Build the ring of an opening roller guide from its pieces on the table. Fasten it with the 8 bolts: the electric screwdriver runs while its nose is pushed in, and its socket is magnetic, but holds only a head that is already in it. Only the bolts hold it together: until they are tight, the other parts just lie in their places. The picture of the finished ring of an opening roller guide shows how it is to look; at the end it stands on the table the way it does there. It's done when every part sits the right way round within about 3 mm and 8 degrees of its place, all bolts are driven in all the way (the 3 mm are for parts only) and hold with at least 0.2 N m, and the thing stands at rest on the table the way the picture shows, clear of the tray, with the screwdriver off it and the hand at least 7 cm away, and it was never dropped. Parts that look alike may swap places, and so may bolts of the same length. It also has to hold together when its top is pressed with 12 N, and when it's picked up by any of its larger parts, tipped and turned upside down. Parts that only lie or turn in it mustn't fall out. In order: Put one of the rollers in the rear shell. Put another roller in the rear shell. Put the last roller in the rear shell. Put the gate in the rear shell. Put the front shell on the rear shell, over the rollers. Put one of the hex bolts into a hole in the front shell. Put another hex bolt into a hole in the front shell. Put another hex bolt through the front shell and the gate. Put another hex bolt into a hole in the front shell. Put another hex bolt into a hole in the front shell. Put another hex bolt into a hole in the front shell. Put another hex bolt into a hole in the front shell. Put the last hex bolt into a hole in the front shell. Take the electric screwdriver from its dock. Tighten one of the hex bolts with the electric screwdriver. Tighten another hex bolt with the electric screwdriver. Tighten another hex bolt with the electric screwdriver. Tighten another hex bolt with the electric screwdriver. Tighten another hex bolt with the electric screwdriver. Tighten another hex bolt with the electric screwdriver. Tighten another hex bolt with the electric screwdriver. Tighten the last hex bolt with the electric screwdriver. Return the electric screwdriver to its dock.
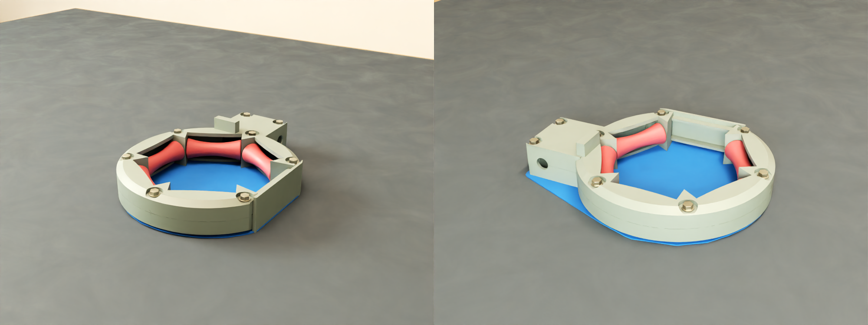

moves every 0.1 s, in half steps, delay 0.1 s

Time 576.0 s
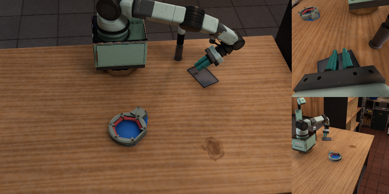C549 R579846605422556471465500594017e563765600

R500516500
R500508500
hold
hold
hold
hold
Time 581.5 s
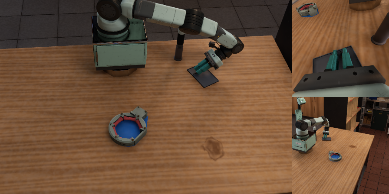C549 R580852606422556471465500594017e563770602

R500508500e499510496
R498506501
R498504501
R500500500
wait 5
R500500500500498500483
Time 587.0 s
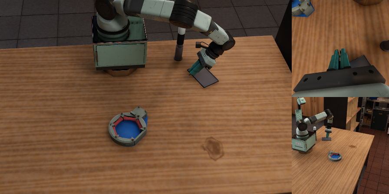C549 R569838588444582487479501598008e546736570

R445496444509514468500
R443500445509514468500
R438500444509514468500
R439500446509514468500e391460448
R439500446509516468500
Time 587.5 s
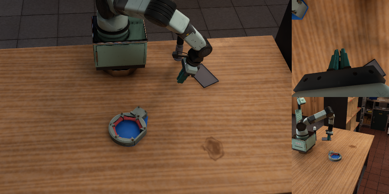C549 R554838573470596501492497600008e521720553

R441500447511516467500
R446500448509514470500
R441500445505514471500
R434502443502514474500
R428502439499516477500
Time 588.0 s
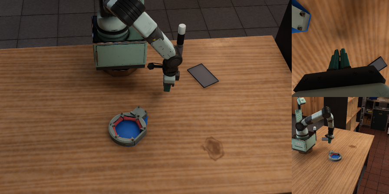C549 R538838559500599510504490599008e491713544

R425500436496516480500e408486500
R427498435491516484500
R422500432489518487500e424486512
R424500432489518487500
R419500431489518487500
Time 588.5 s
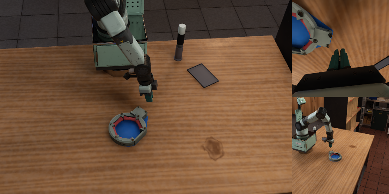C549 R517838542520598504517493598008e467709545

R419500431489516487500
R417500430491516486500
R416498434491518484500
R415496443489518485500
R416498453489516487500
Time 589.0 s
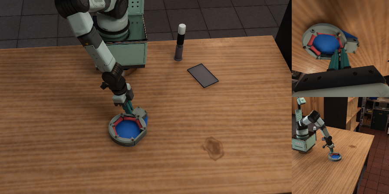C549 R495838523532594491533498594008e440712550

R417502463492516488500
R430512476493512490500
R450520489494508494500
R472526496
R489526499500502500500
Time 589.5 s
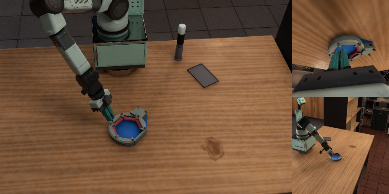C549 R476840515540589479544501590008e416722560

R498518501
R500510500
hold
hold
hold
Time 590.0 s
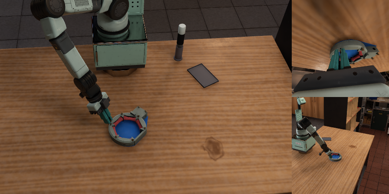C549 R474844515540589479545501589008e417723558

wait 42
R498502501
R499504503
R501506502
R502506499
R501506497
R500508500
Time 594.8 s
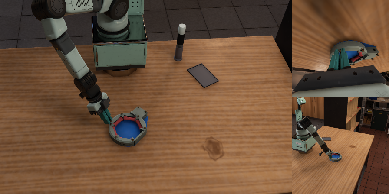C549 R474845515540589479545501589008e419724556

R500508500
R500500500
hold
hold
hold
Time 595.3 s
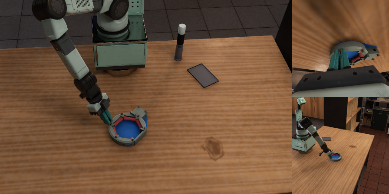C549 R474846515540589479545501589008e419724556

hold
hold
hold
hold
hold
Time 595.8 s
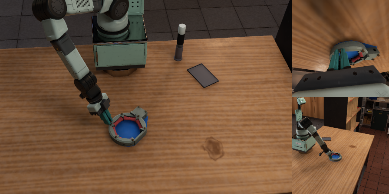C549 R474846515540589479545501589008e419724556

hold
R498498501
hold
R501496502
R501498502
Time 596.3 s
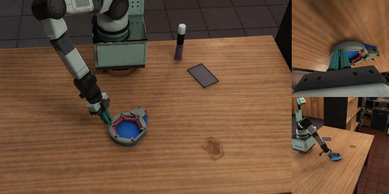C549 R474845515540589479545501589008e418724556

hold
R500502500
R500504500
R500506500
R500508500
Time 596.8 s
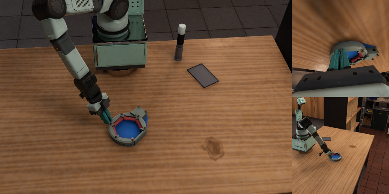C549 R474845515540589479545501589008e419723556

R500508500
R500506500
R500508500
hold
hold
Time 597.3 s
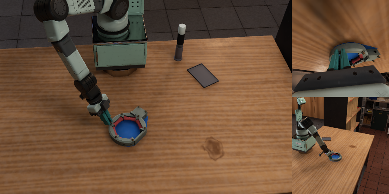C549 R474848515540589479545501589008e421724554

R500500500
hold
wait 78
R500500500500500500514
R500500500500500500507
hold
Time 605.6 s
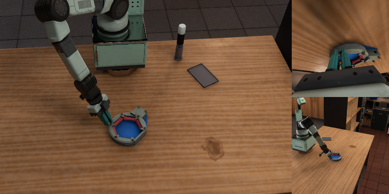C549 R474848515540589479545501589019e422724554

hold
hold
hold
hold
R500494500
R500486500
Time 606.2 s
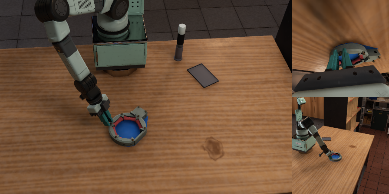C549 R474848515540589479545501589015e422724554

R503470503500502500500
R511452507502504499540
R528438510503506501540
R547432515505510503540
R564428517508514504532
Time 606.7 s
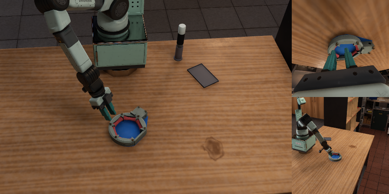C549 R478836517539590478548501588035e422716559

R574424521508516504500
R576422522506516505500
R572424523508516504500
R571428526508516504500
R574428527508516504500
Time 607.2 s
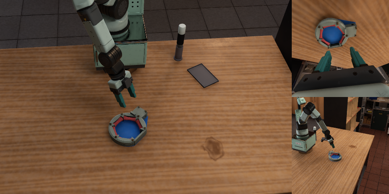C549 R497815522531593479561497579060e445694564

R577430530508516504500
R577436532508516504500e543464537
R577442538508516504500
R575444545508516504500
R575450552508516504500
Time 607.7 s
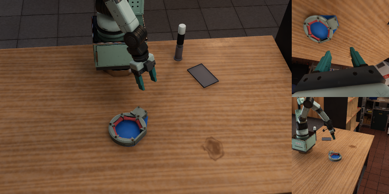C549 R518797532524595481573495568060e459682576

R576460556508514504500
R576468566508514504500
R572476576508516504500
R567484579508516504500
R562492583508516504500e541494518
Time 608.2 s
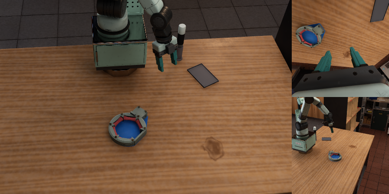C549 R538788549517597484583495556060e474676587

R556496589508516504500
R550500591508516506500
R545502595508516506500
R542502598508516504500
R536502602508516504500
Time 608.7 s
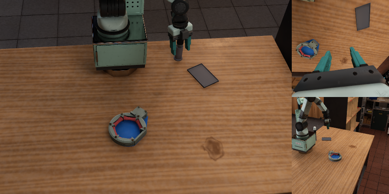C549 R552787574510599488590496542060e485675592

R531502605508516504500
R524502608508516504500e531504511
R514500609508516504500
R507500609508516504500
R504500606508516504500
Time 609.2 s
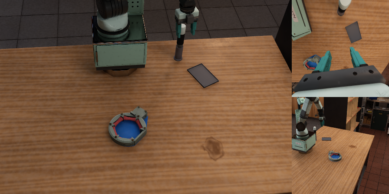C549 R559788603505600493596497528060e494675597

R500502607508516506500
R497504604508514506500
R498514593508512504500
R498524574505510503500
R498526547503506501500e535514499
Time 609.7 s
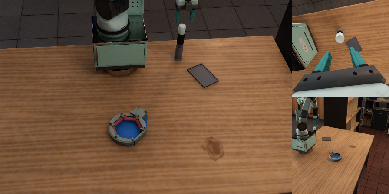C549 R559790630500600499599500515060e503676602

R498524521
R500514506502500499500
R499506503
hold
R500500500
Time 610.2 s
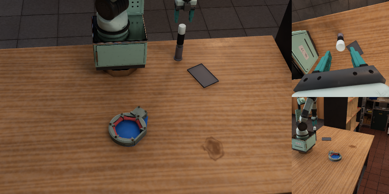C549 R558794635500600500599500513060e509679602

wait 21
R500504500
R501510502
R501522504
R502536506
R500546506
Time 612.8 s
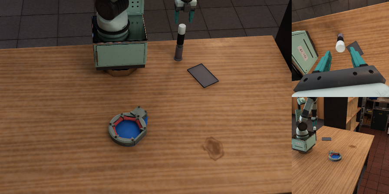C549 R559796635500600500599500513060e511680602

R499552504
R501556502
R500556500
R500552500
R501544502
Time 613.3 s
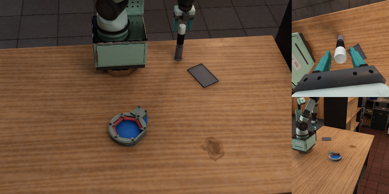C549 R559811636500600500599500513060e523686604

R501532502
R498520501
R498510501
R499504498
hold
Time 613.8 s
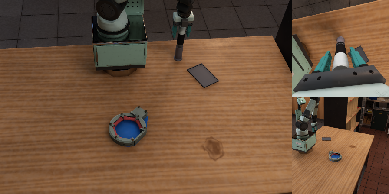C549 R558819636500600500599500513060e529690606

hold
R500500500500500500460
R500500500500500500460
R500500500500500500460
R501500502500500500460
R500500500500500500490
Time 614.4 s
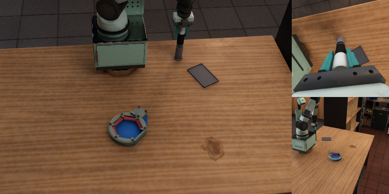C549 R559819636500600500599500513036e529690606

R500500500500500500490
R500500500500500500490
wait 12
R500496500
R499492503e495498491
R499480503
R500460500
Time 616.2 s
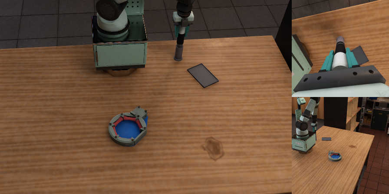C549 R558818636500600499599500513036e529690606

R500436500
R499416498
R501410489
R507416475
R511436455
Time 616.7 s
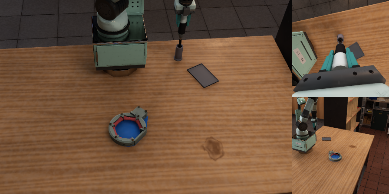C549 R559798635500600500599500513036e514681603

R516462430e464492472
R514482412
R505496404
R495502399
R484504402
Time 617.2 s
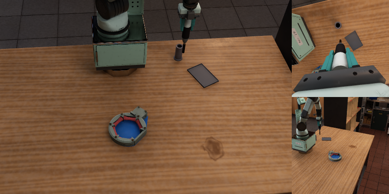C549 R561792613500600500599500513036e503678596

R472504404498500501500
R462506405e462498474
R454506408
R451502413
R447502412
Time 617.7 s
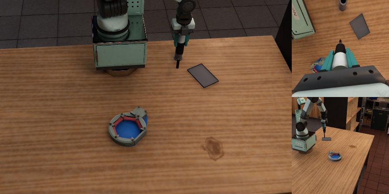C549 R551793587500600500599500513036e494678588

R443504411
R443502413
R441502412
R442502416e461506475
R441502414
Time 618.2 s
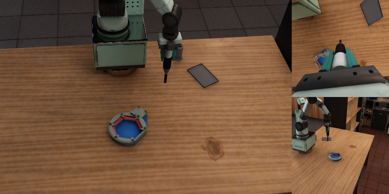C549 R535795564500600500599500513036e483677584

R442504416
R436506417
R434504424
R429504428
R426504438
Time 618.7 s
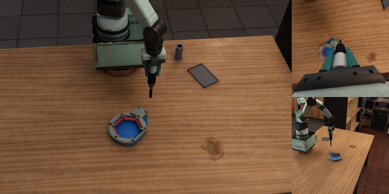C549 R518796542500600500599500513036e472680577

R416504447e451510490
R413506458
R413512471
R422520480
R440530490
